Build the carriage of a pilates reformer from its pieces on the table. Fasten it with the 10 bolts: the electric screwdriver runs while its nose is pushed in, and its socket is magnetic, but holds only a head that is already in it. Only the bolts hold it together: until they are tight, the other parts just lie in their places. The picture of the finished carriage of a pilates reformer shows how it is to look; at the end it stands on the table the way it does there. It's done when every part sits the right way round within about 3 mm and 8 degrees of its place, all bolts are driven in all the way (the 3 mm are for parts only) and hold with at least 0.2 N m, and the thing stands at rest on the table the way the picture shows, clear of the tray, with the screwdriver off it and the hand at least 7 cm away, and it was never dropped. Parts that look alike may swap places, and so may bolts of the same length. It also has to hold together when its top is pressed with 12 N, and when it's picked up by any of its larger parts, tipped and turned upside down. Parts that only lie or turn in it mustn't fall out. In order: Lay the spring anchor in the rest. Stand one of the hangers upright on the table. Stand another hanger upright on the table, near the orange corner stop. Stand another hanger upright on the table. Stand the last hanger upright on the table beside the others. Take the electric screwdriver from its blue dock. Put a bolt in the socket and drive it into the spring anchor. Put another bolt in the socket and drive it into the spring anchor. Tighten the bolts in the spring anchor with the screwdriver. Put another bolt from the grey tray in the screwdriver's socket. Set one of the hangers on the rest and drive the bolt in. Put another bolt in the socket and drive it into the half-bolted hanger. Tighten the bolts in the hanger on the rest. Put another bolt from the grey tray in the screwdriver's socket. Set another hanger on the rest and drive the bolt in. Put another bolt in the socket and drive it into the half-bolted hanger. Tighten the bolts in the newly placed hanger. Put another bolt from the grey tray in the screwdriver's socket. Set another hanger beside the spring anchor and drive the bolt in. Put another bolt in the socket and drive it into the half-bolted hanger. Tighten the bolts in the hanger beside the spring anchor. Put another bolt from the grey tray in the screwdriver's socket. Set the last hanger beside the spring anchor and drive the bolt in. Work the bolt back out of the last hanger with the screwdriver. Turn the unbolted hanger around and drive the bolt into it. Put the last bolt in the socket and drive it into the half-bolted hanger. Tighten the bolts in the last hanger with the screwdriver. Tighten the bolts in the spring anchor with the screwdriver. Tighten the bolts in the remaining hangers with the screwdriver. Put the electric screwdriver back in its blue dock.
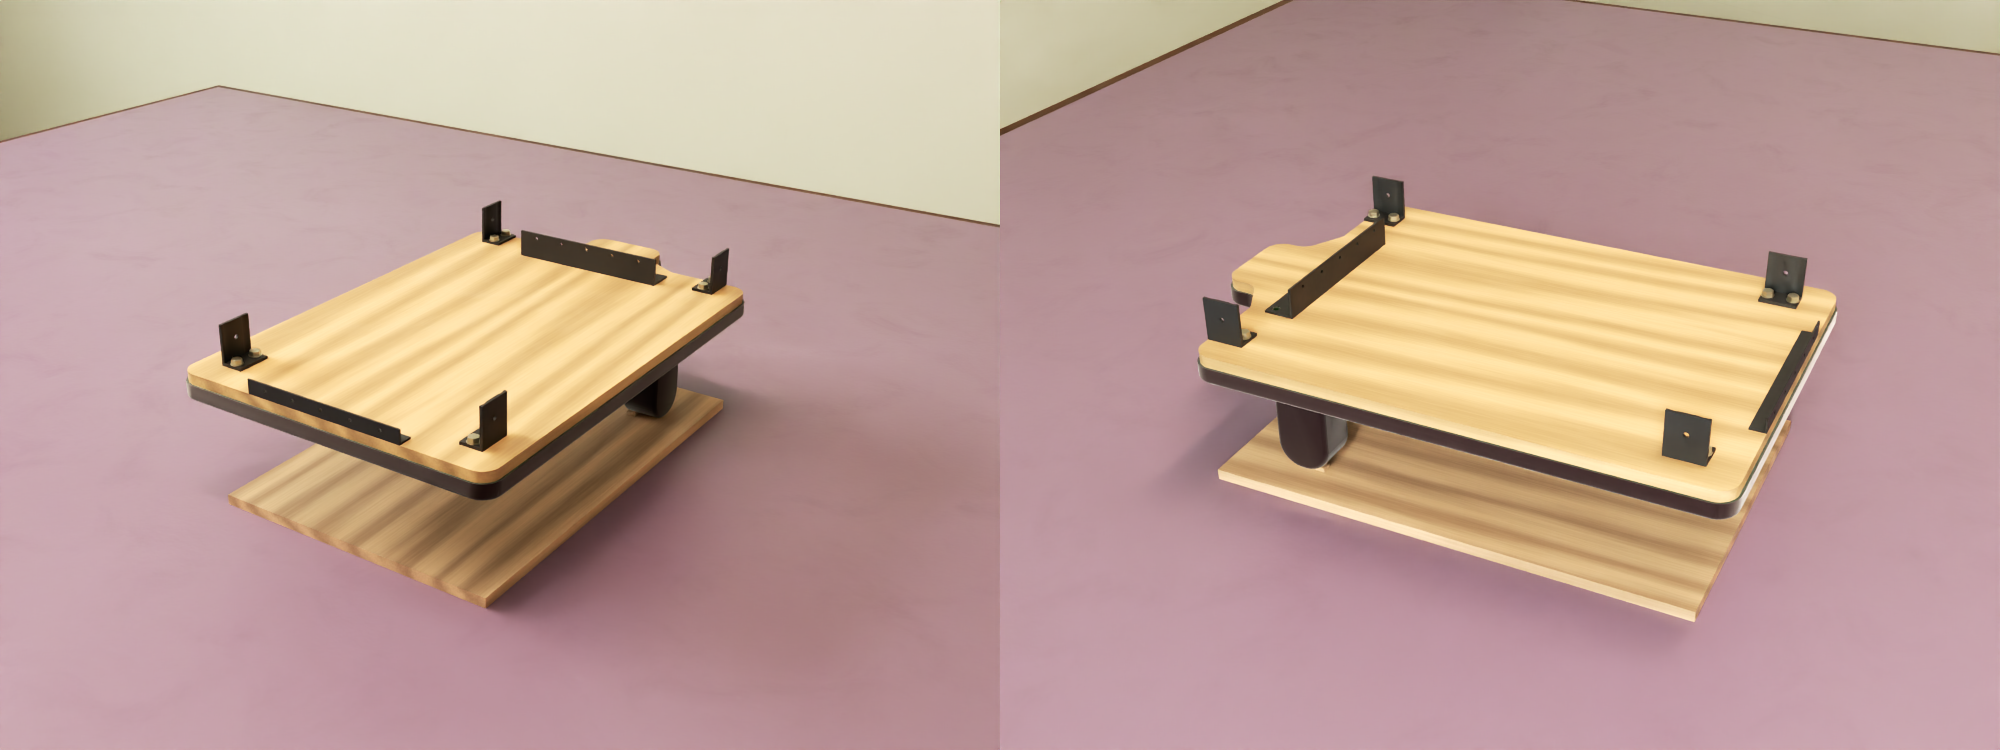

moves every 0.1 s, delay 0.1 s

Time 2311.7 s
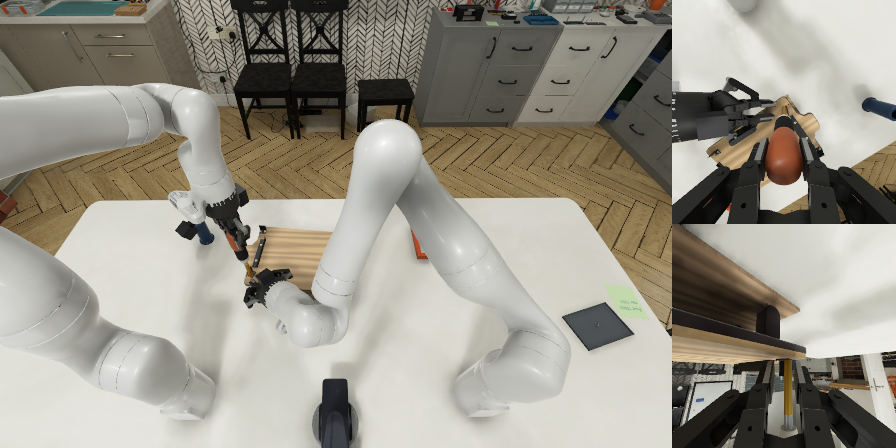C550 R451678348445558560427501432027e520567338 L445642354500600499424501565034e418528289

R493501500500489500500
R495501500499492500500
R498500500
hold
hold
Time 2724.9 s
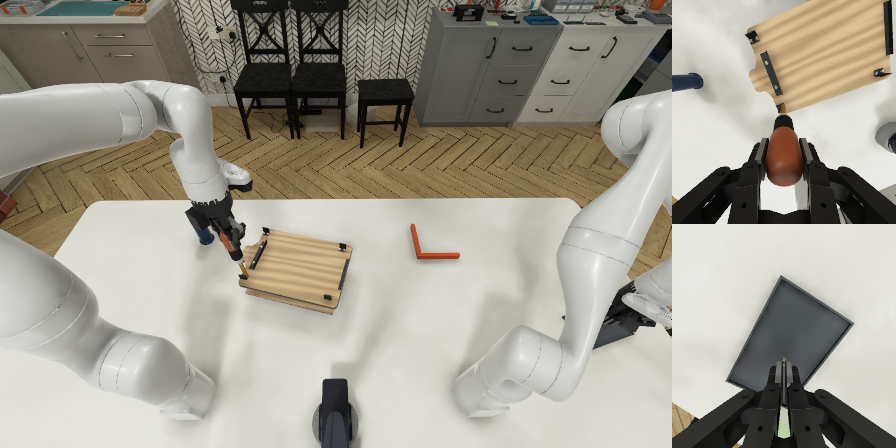C550 R681696330501600500426501568002e627568356 L440641354499600497583499444034e418528288

L502500500
L501500502
hold
L499500500
R500499500
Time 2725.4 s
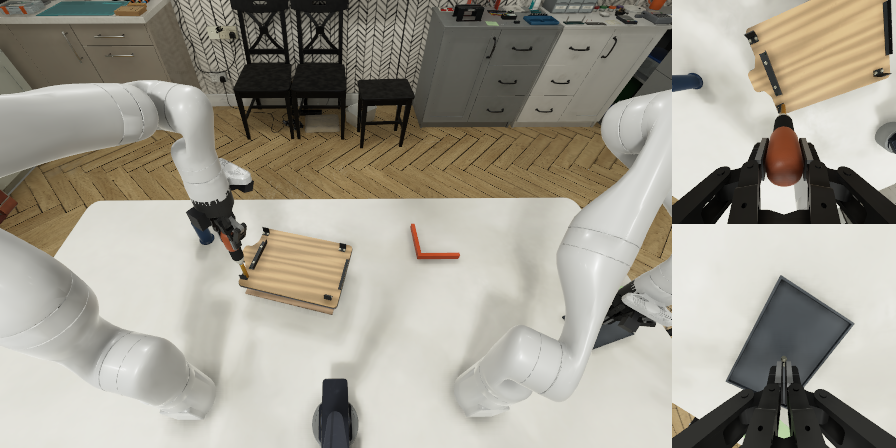C550 R681696330501600500426501568002e627568356 L441641354499600497583499443034e418528288

L499501499
hold
hold
hold
hold
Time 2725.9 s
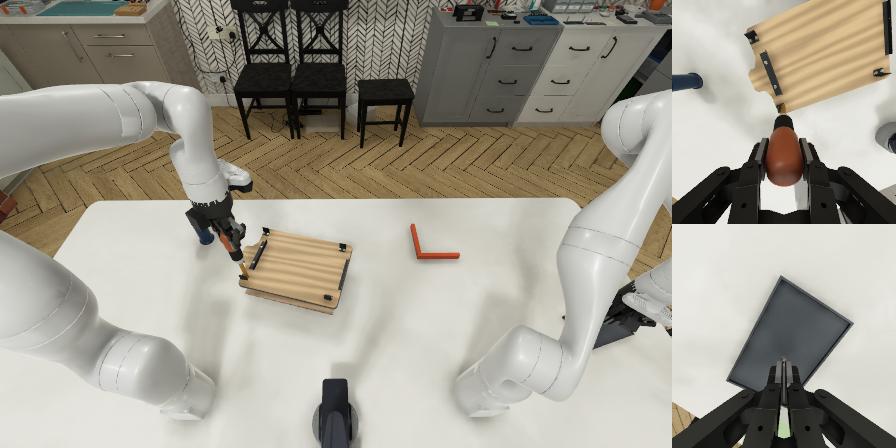C550 R681696330501600500426501568002e627567356 L440641354500600497583499444034e418528288

hold
hold
hold
hold
hold
hold
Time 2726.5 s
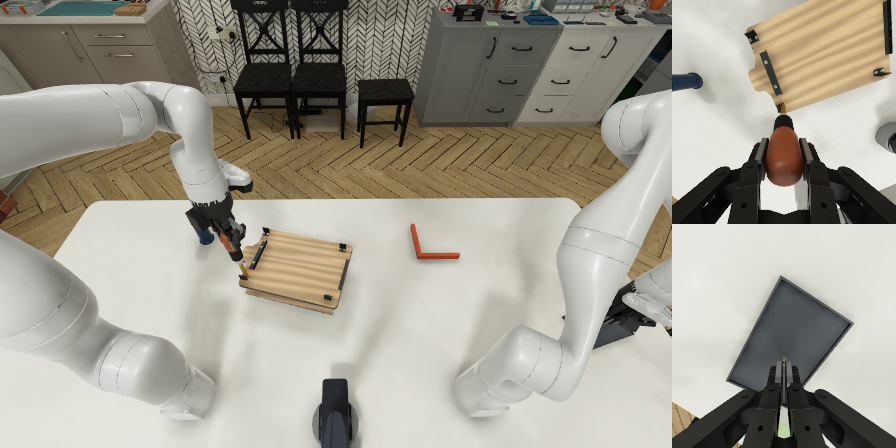C550 R681696330501600500426501568002e627567356 L440641354499600497583499444034e418528288

hold
hold
hold
hold
hold
hold
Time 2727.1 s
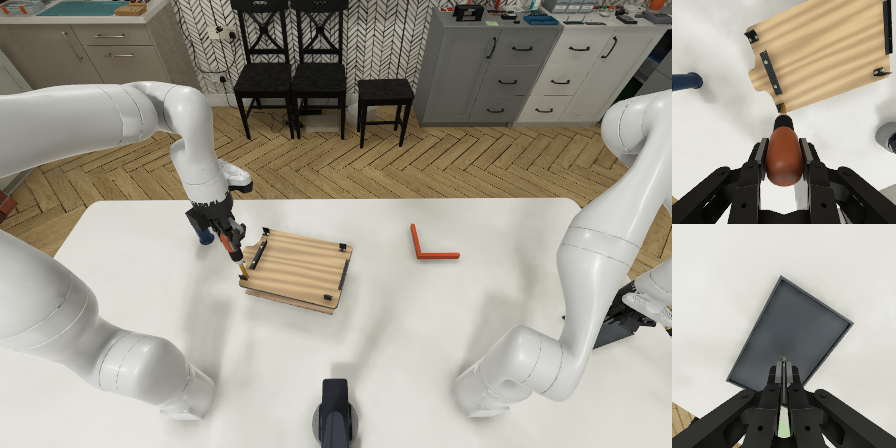C550 R681696330501600500426501568002e627567356 L440641354499600497583499444034e418528288

hold
hold
hold
hold
hold
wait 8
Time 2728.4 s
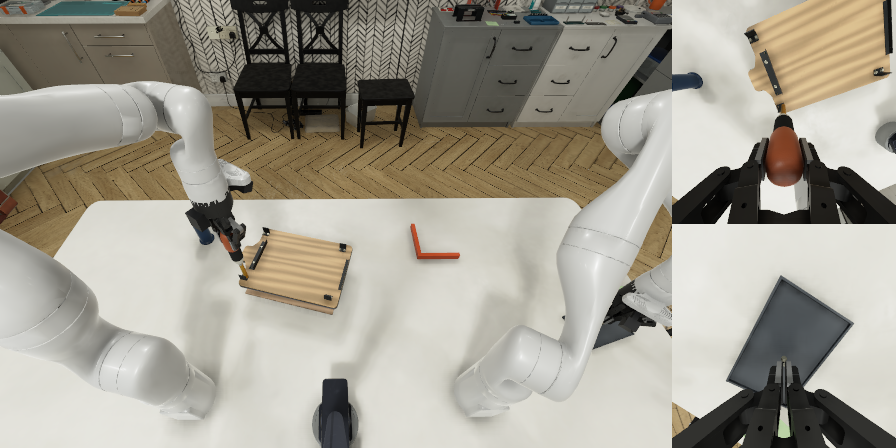C550 R681696330501600500426501568002e627567356 L440641354499600497583499444034e418528288

hold
L500499500
L501497500
L500497500
hold
L499499501
L500500502
L499500501
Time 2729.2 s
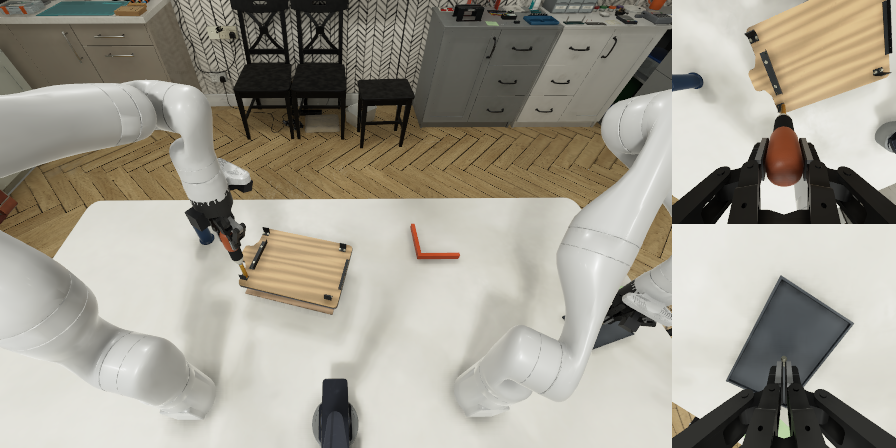C550 R681696330501600500426501568002e627567356 L440641354499600497582499443034e418528288

hold
L499499498
L500499498
L501499499
L502499501
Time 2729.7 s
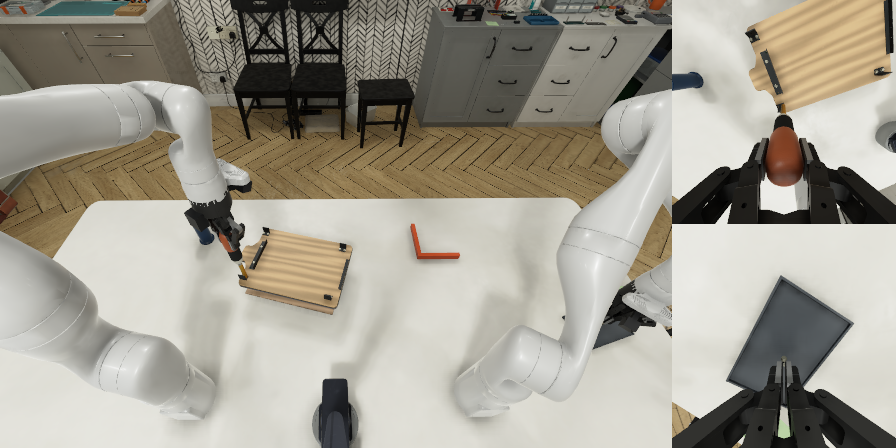C550 R681696330501600500426501568002e627567356 L440641354499600497583499444034e418528287

L501499502
L499500502
L498500501
L498500499
L500499498
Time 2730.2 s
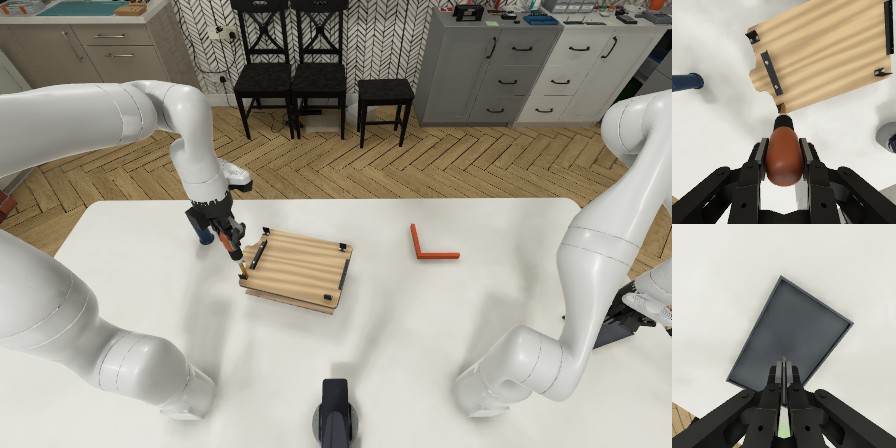C550 R681696330501600500426501568002e627567356 L440641354499600497583499444034e418528288

L502499499
hold
L501500502
hold
L499500500
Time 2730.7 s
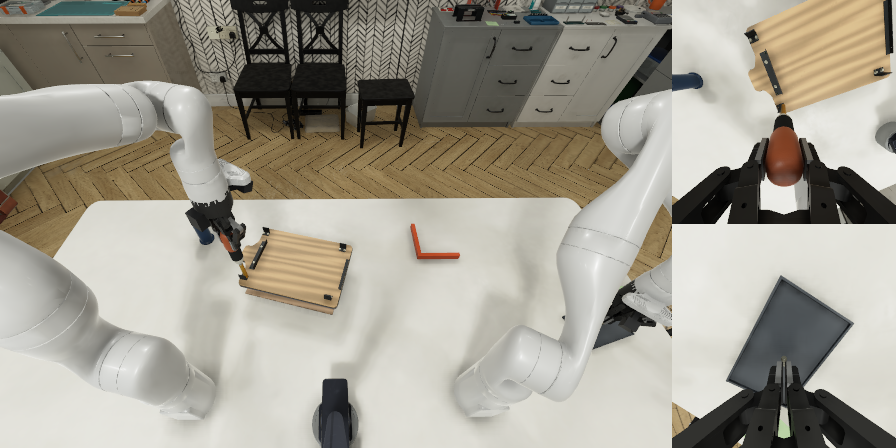C550 R681696330501600500426501568002e627567356 L440641354499600497582499443034e418528288

hold
hold
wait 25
L500501500
L500503500
L501503500
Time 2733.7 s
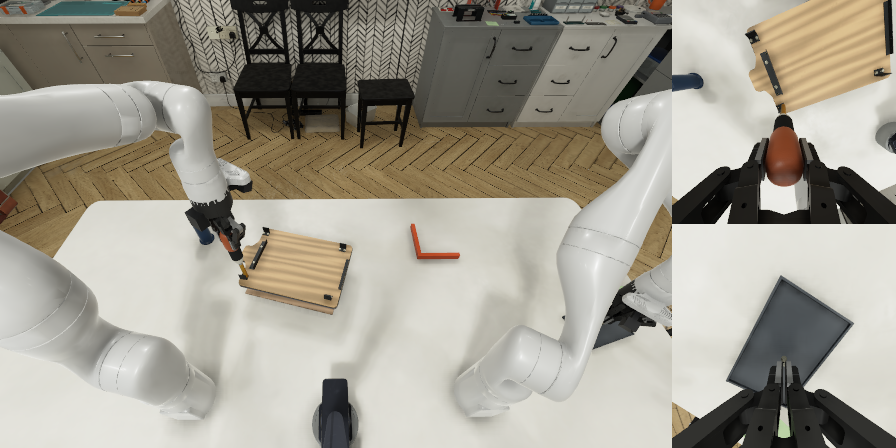C550 R681696330501600500426501568002e627567356 L440641354500600498583499444034e418528288

L501504500
L501504500
L500504500
L500504499
L500503500
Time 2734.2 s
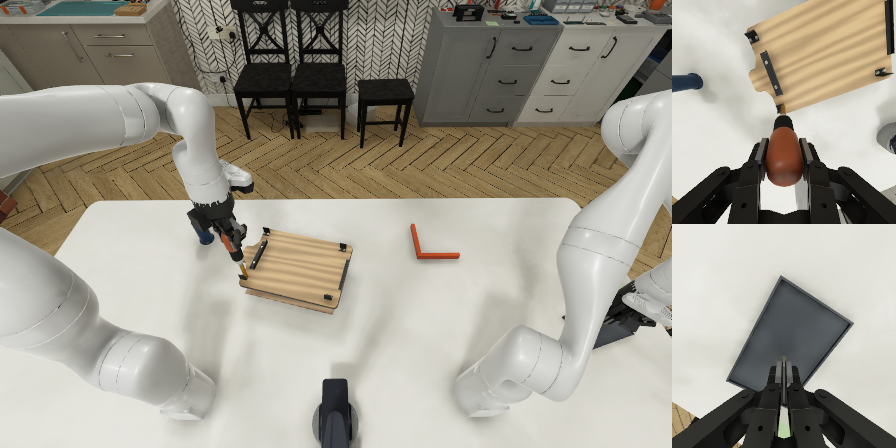C550 R681696330501600500426501568002e627567356 L440642354499600498583499444034e418528289

L500503500
L500504499
L500504499
L500504499
L499504499
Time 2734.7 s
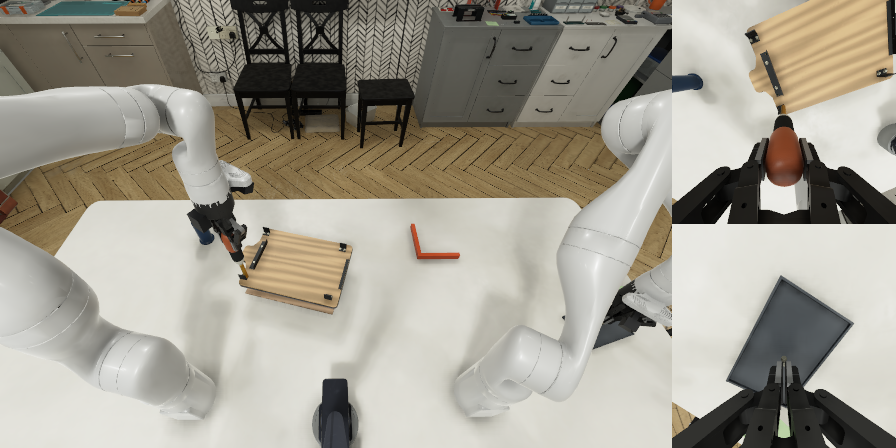C550 R681696330501600500426501568002e627567356 L440642354499600498583500444034e418528289

hold
L500504500
hold
L500502499
L500497499
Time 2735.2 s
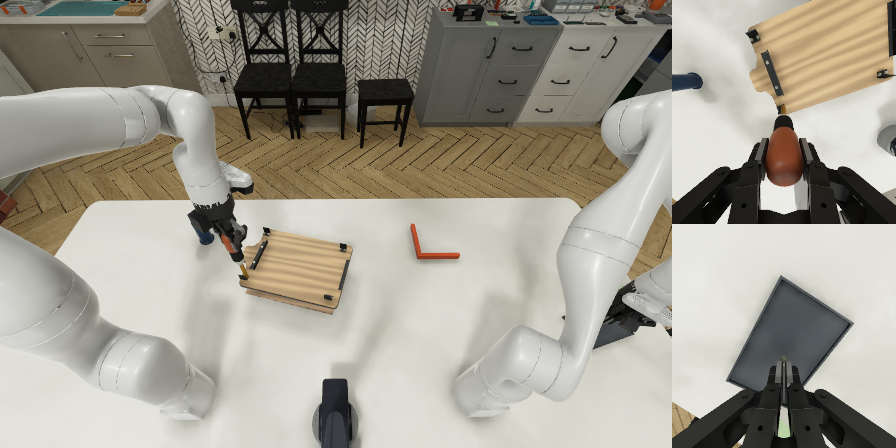C550 R681696330501600500426501568002e627567356 L440643354499600498583500445034e418528289

L499496499
L499497499
hold
L500498500
hold
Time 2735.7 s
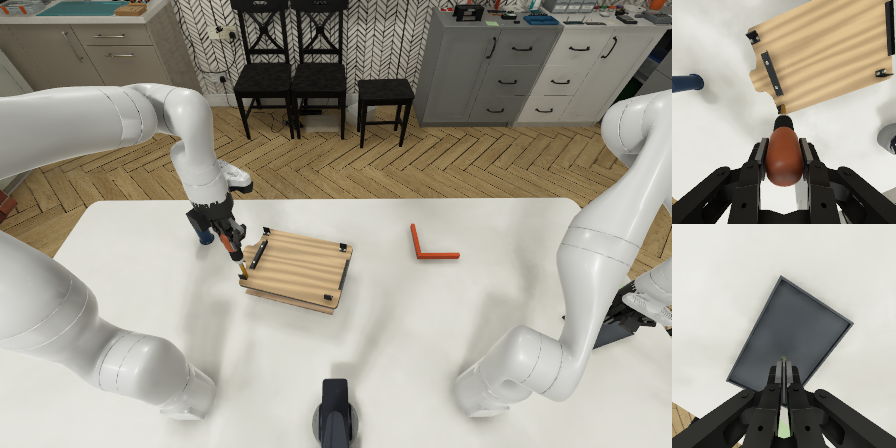C550 R681696330501600500426501568002e627567356 L440642354499600499583500444034e418528288

hold
hold
hold
hold
hold
hold
L500498500
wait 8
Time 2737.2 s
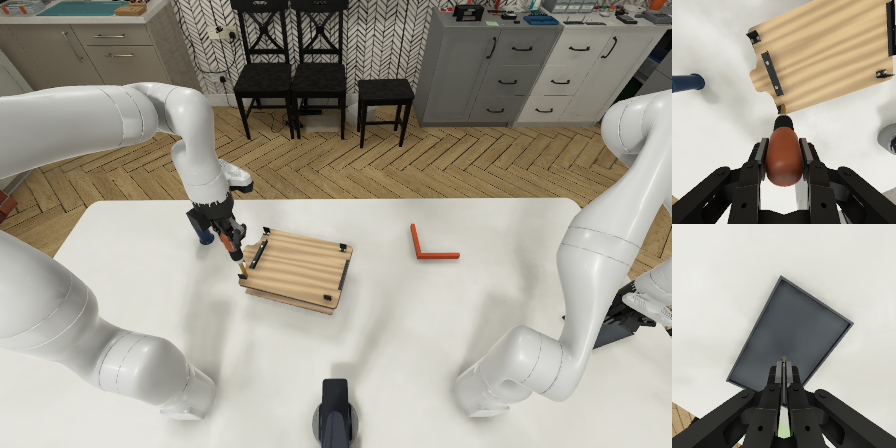C550 R681696330501600500426501568002e627567356 L440642354499600499583500444034e418528288

hold
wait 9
L500498501499499499500
L499498502499497499500
L499498502499495499500
L500497501499495499500
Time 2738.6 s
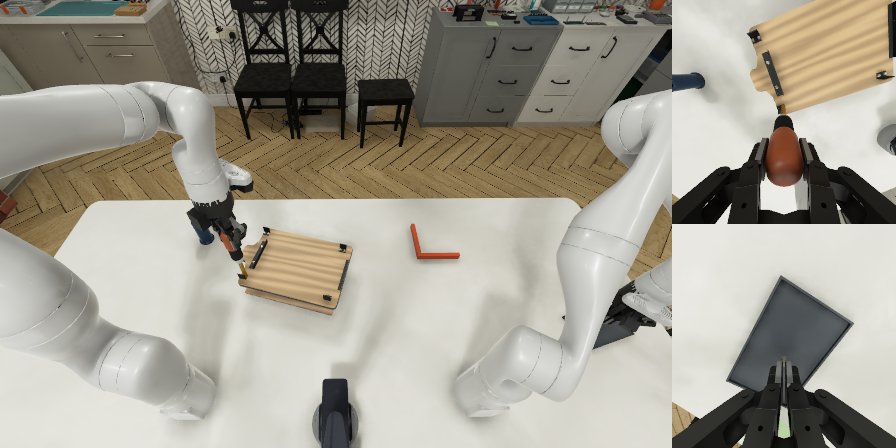C550 R681696330501600500426501568002e627567356 L440641355498600498583500445034e418528289

L501496501
L501496501499502499500
L500496500500502498500
L500495499500498498500
hold
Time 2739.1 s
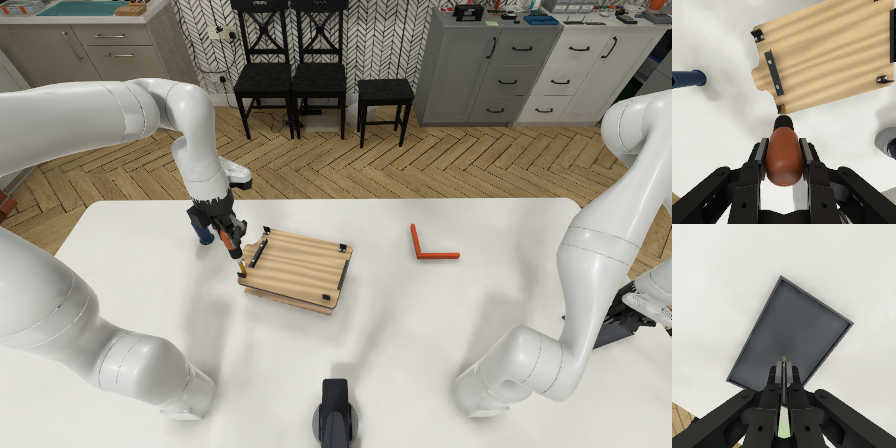C550 R681696330501600500426501568002e627567356 L440641355498600498585500447034e418528289

L500498500498498499500
L500499500
hold
hold
hold
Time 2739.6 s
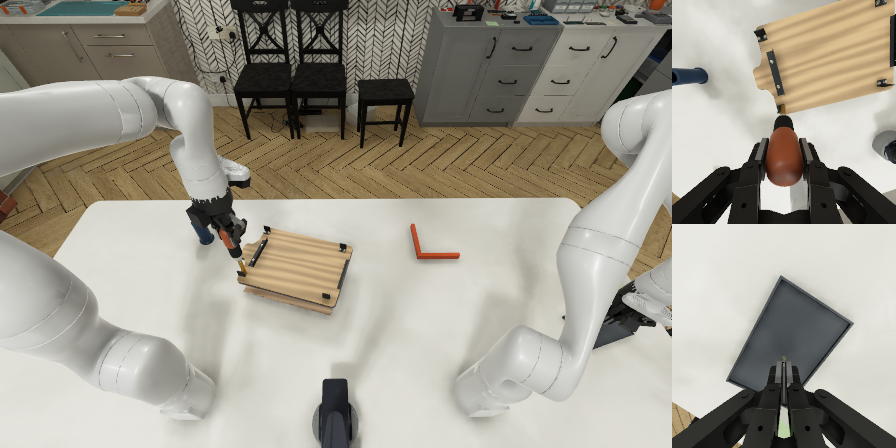C550 R681696330501600500426501568002e627567356 L440640355498600499586501450034e418528288

hold
hold
hold
hold
hold
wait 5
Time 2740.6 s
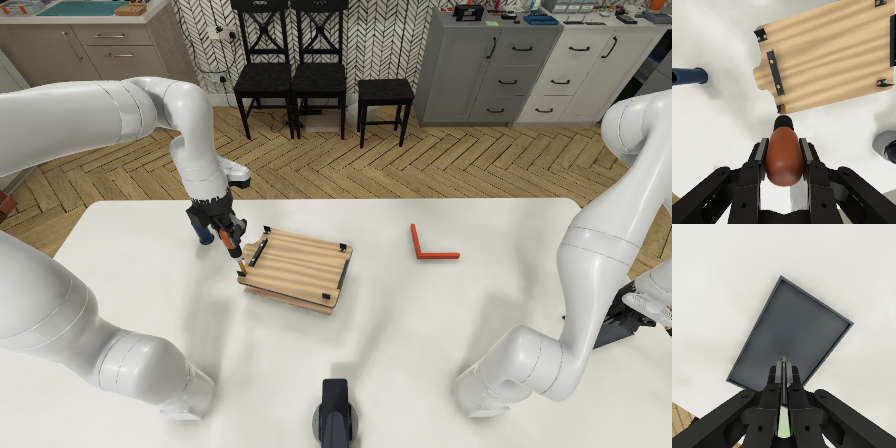C550 R681696330501600500426501568002e627567356 L440640355498600499586501450034e418528288

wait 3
L501501499
L501502498
L501503498
hold
L500501499500500499500
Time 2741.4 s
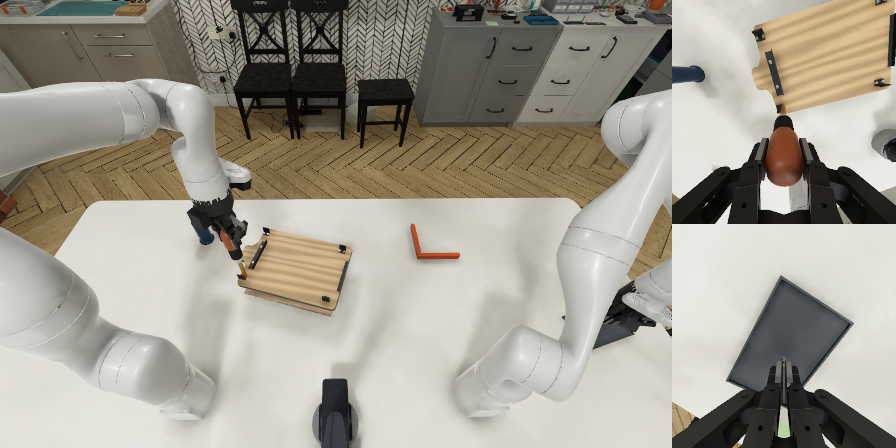C550 R681696330501600500426501568002e627567356 L440641355499600497586499450034e418528289

hold
hold
hold
hold
hold
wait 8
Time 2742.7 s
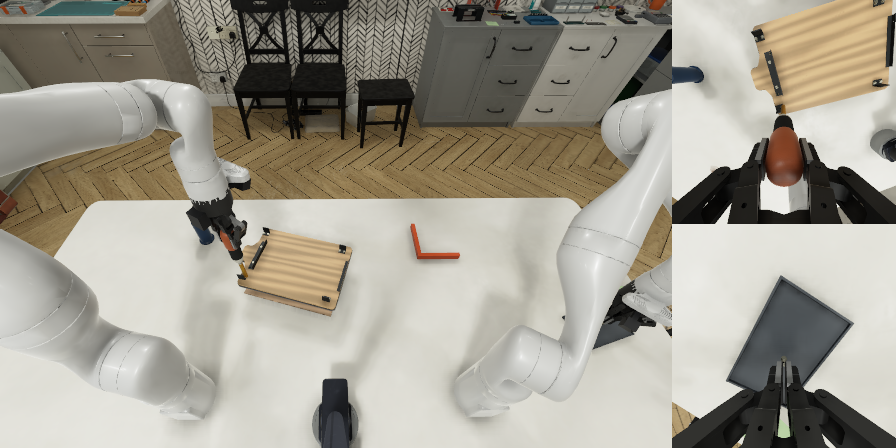C550 R681696330501600500426501568002e627567356 L440641354500600497586499450034e418528288

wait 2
L500500500500501500500
L500501500500503500500
L501501499500504500500
L501501499500498500500
L501500499500492500500
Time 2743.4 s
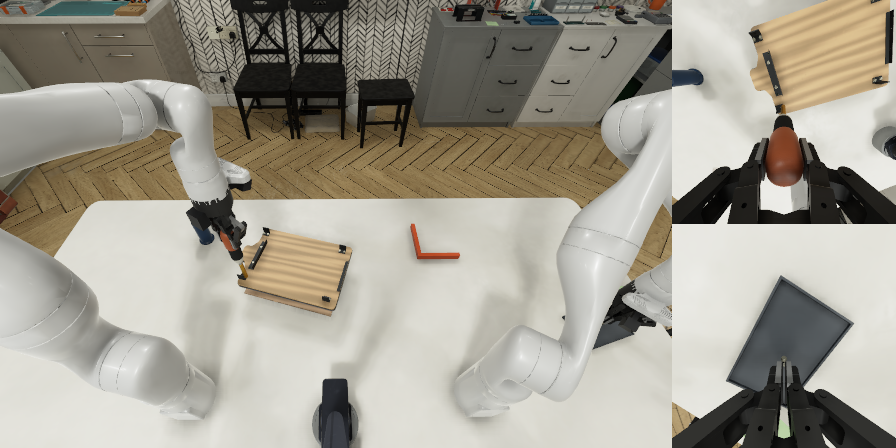C550 R681696330501600500426501568002e627567356 L440641354499600497585499447034e418528288

L501500500500497499500
L500499500500505499500
L500498500500501500500
L500498500500495500500
L500497501500499500500
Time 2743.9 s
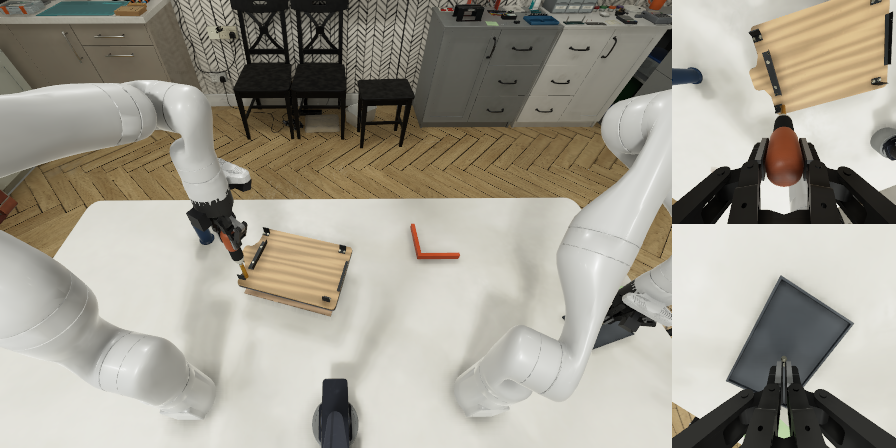C550 R681696330501600500426501568002e627567356 L441641354500600497586499450034e418528288

L500497501500506500500
L500497500500503500500
L500498500500497500500
L500498500
hold
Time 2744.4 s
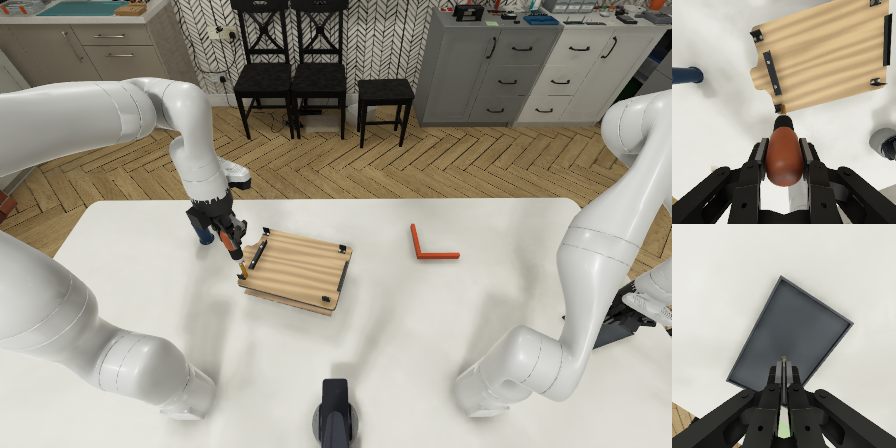C550 R681696330501600500426501568002e627567356 L441640354500600497587499450034e418528288

hold
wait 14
L500495500
L500488501
L501483502
L501484502
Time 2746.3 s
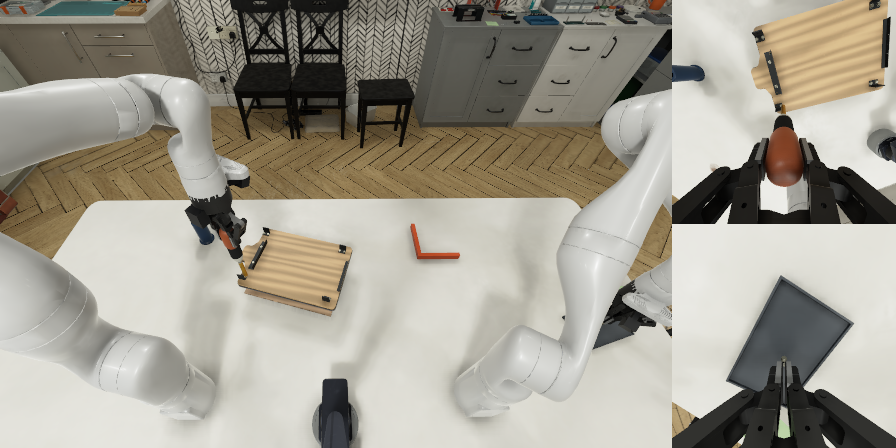C550 R681696330501600500426501568002e627567356 L441638354500600497587499451034e418528287

L500489501
hold
hold
hold
hold
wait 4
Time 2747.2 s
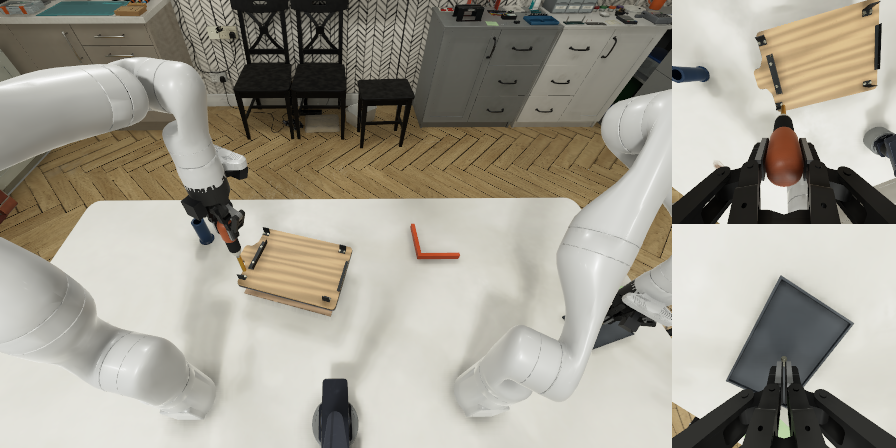C550 R681696330501600500426501568002e627567356 L441633355500600497587499451034e417528286

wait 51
R500499500 L500498500
R500492500 L501491500
R499483500500498501500 L503484500
R491480502501489503500 L517483500
R481484503502479505500 L533487499
R475489505503472507500 L545489499
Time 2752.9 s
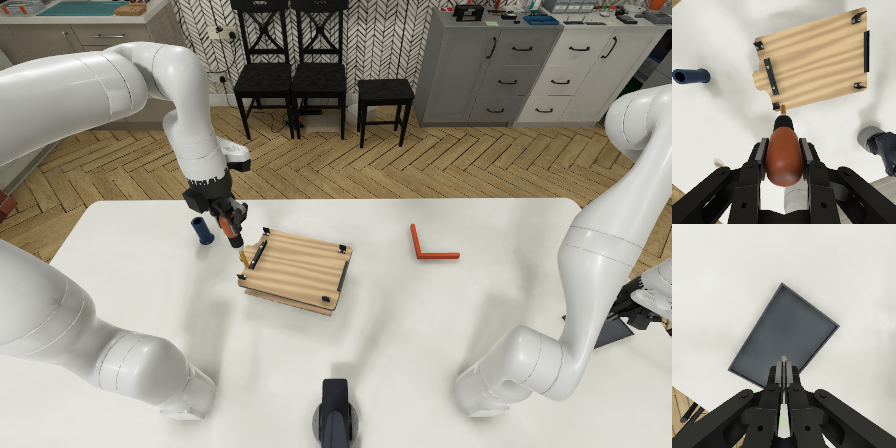C550 R679689330498600501419498559002e624563354 L445627355500600498587499451034e417528285

R473493506503469508500 L549489499
R472496506503469508500 L550490499
R472496505503469508500 L550490499
R473496504503468508500 L551491499
R473497504503468507500 L553492498
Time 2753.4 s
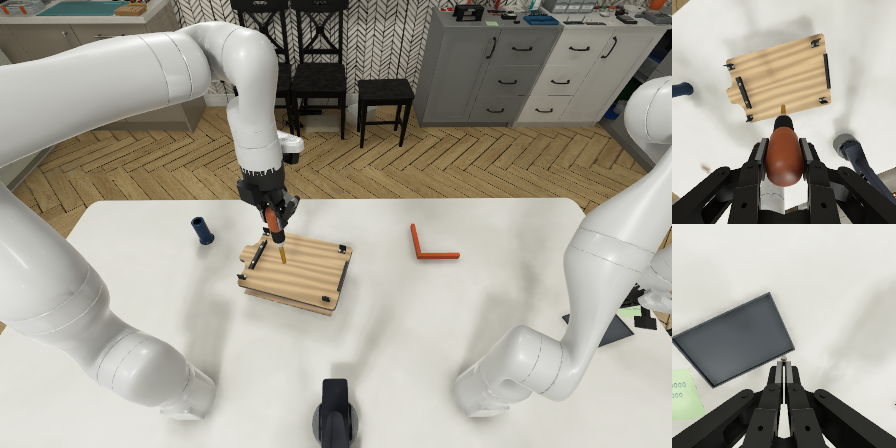C550 R664686333484599502402483506002e622556346 L471622354499600497587499451034e421529295

R473497505504469507500 L553493498
R472496505505469508500 L552492499
R472495505506469508500 L552491500e530509523
R473496505506470508500 L552492500
R473496505507470509500 L550492499
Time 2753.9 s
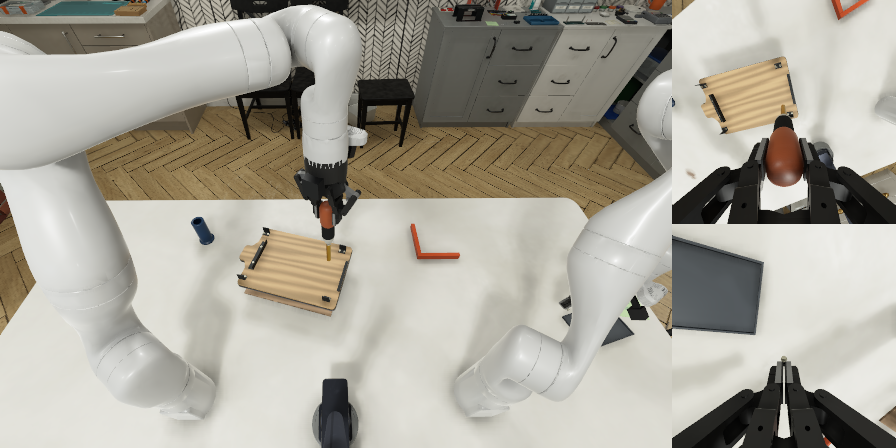C550 R651684335472596498415474454002e620551341 L497618353499600497587499451034e434532309

R473495506508470509500 L549491499
R473496505509470509500 L550490500
R473497505510471509500 L550492501
R473497504511472510500 L548495500
R474496504511471510500 L545499499
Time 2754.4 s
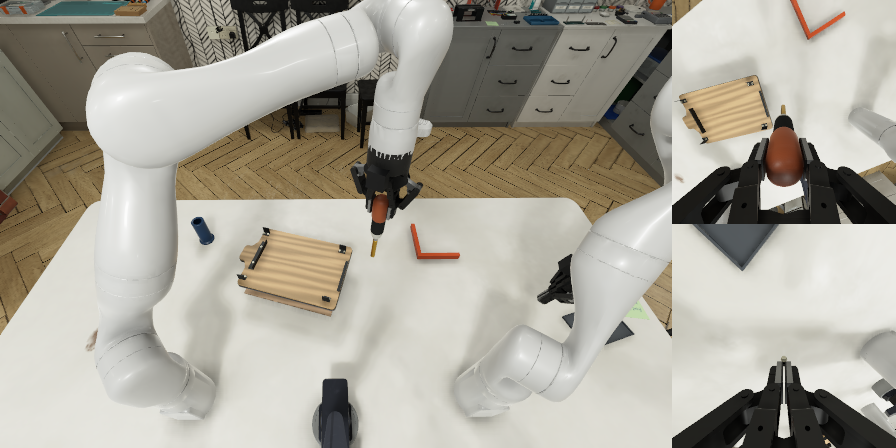C550 R636682338458591493463476410002e620549337 L526614353499600497587499451034e454541320

R473495505512472511500 L529507500
R473495505513472511500 L511514500
R473496504513473511500 L501510501
R472496505514473511500
R472496505515474511500
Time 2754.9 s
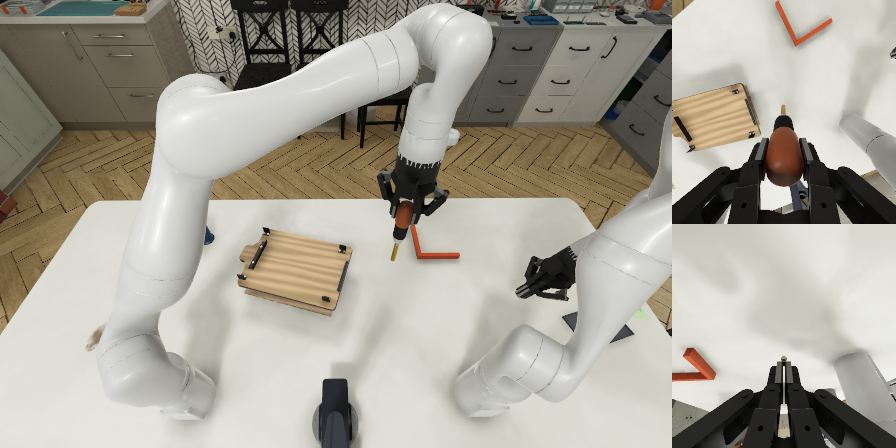C550 R622680340446583488517497402002e622548334 L536618353500600497587499451034e466548323

R472496505516474512500
R473496504516475512500
R473495504517476512500
R473495504518476512500
R473496505519477512500
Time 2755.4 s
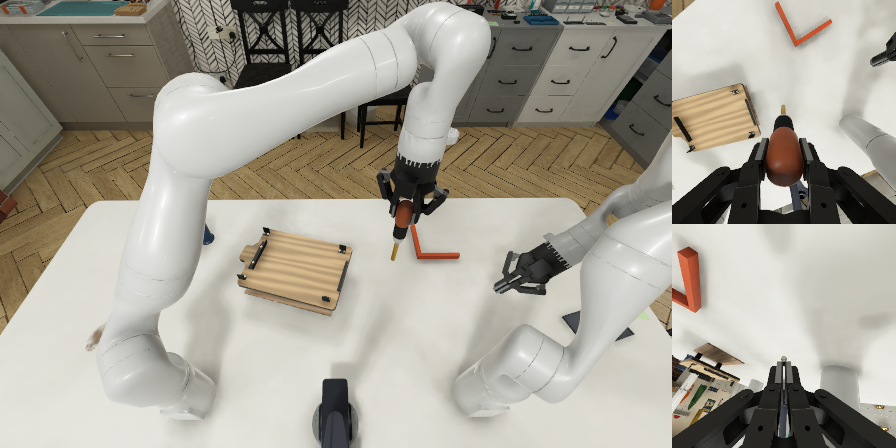C550 R607678343436575484557532424002e626549332 L536618353500600497587499451034e465547323

R474496506519477513500
R474495505519478513500
R474495505520479514500
R473495504521479514500
R473496504521480514500
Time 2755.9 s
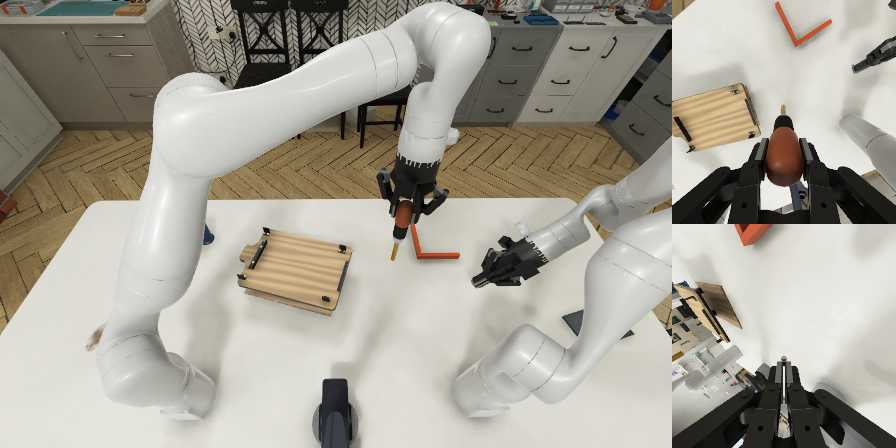C550 R593675346427565480568567471002e632552332 L536618353500600497587499451034e465547323

R472496504521480514500e512509504
R473495505522481514500
R472494505523482514500
R473494505524483514500
R473495505524483514500
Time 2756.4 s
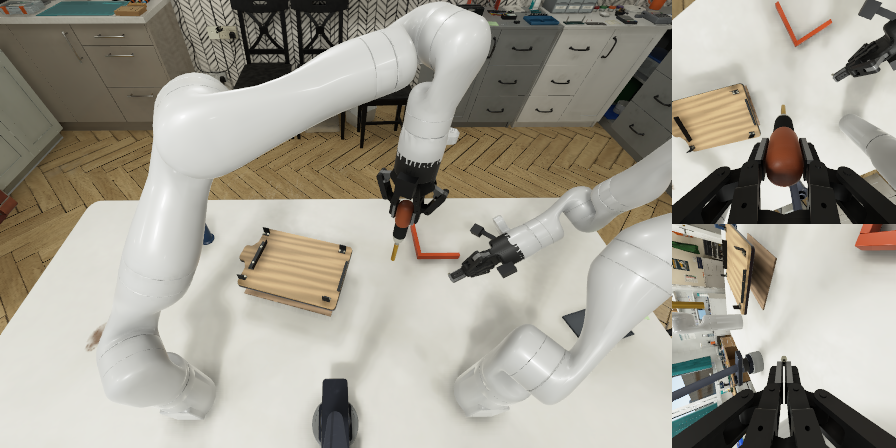C550 R578673348419555477549583525002e639557333 L536618353500600497587499451034e465547323

R474496505524484514500
R474497504524485515500
R473497504525486515500
R472496504525487515500
R473495505525487515500
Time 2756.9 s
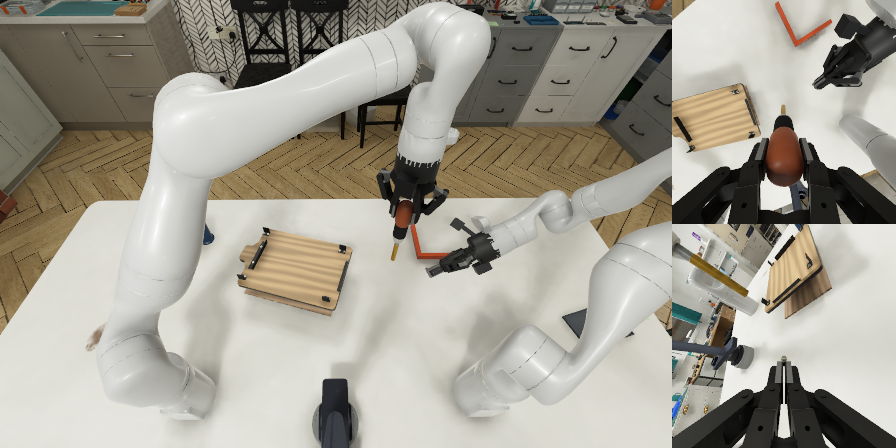C550 R563671351413543475514569571002e649567335 L536618353500600497587499451034e465547323

R473495505526488515500
R474496505526488516500
R474496504525488516500
R475495504525488516500
R475494503525488515500
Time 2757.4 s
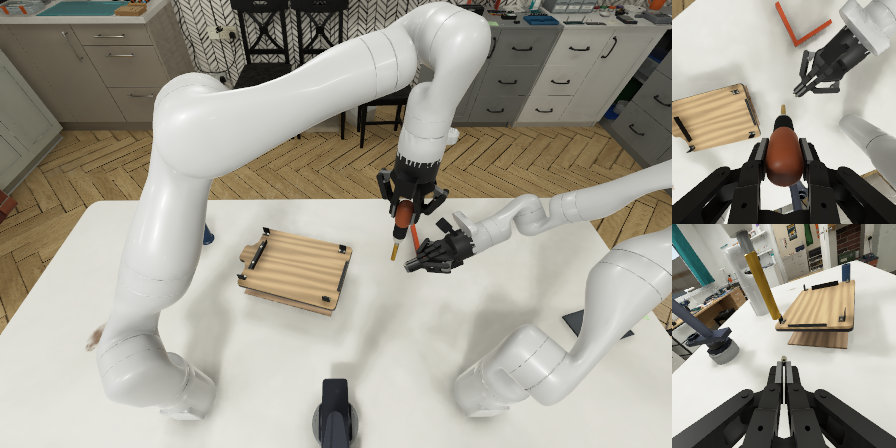C550 R549668354409530471479527594002e659583340 L536618353500600497587499451034e465547323

R481492503519491511500
R488491503512494507500
R494493502506498504500
hold
hold
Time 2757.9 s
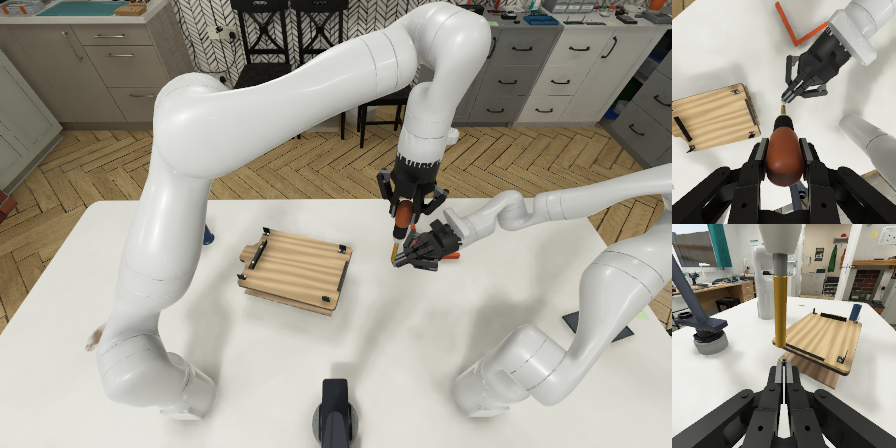C550 R541665355409524467466498594002e662594345 L536618353500600497587499451034e465547323

hold
hold
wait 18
L501501501
L503503503
L503505504
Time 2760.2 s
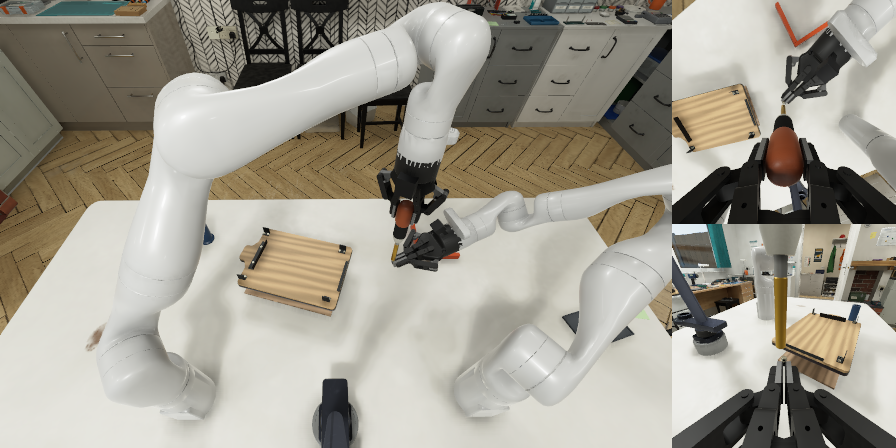C550 R542665355408524468466499594002e662594345 L536618353500600497587499451034e465547323

L503505503
L502504502500495500500
L500503501500486500500
L499501499500479500500
R500499500 L500500499500477500500
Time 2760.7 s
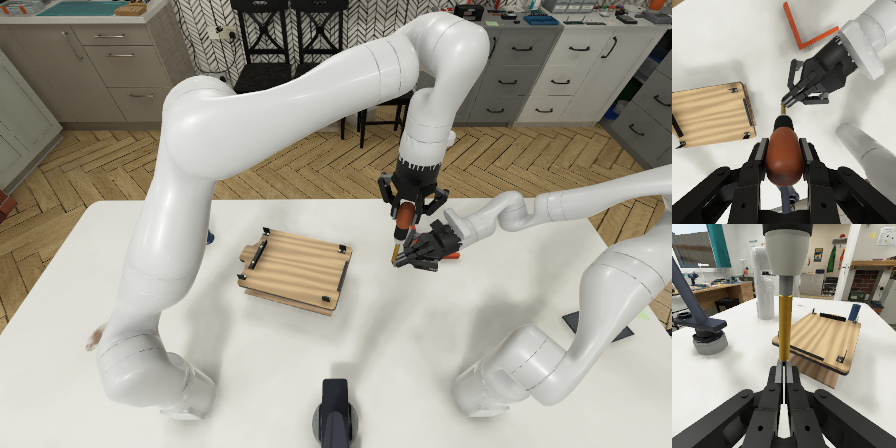C550 R542665355408524468466499594002e662594345 L537621354500600497593499463034e467548324

L501500499500477500500
L501500500500477500500
L501500500500477500500
L500500501500477500500
L499500501500477499500
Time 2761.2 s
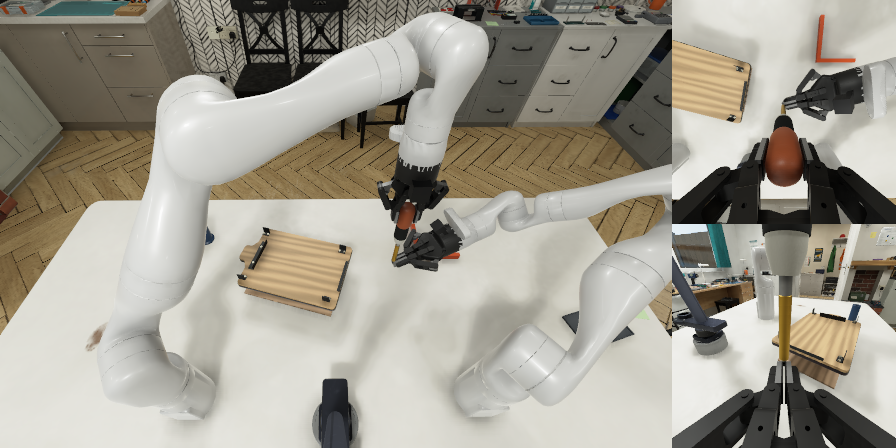C550 R542665355409524468466499594002e662594345 L537621354500600497600500506034e467547321

L499500499500477499500
L500500499500477500500
L501501499501477500500
L500501500500477500500
L500501501500477500500
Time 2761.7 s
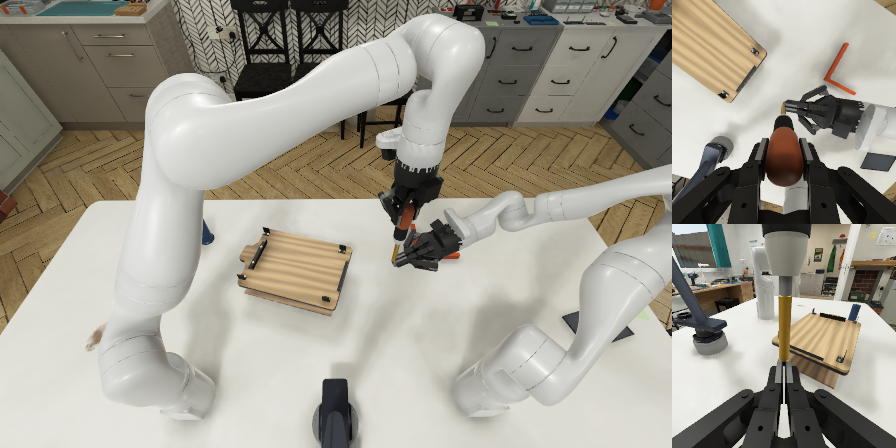C550 R542665355409524468466499594002e662594345 L537621353502600498590499544034e466546318

L500500500500477500500
L500499499501477500500
L500500500500477500500
L500499500500477500500
L499499500500484500500
